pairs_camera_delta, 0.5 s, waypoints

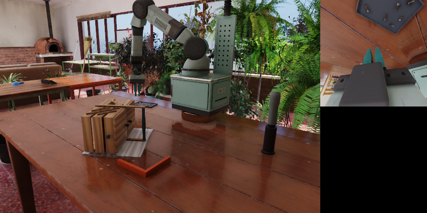R -144 -78 1452, 4 100 -6, 98 -3 19, 12. Camera 1165, -1 -96 -27

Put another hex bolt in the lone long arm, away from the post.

position x=+25 y=+26 z=+52 rotation rx=+4.6 ry=+22.4 rz=+4.2
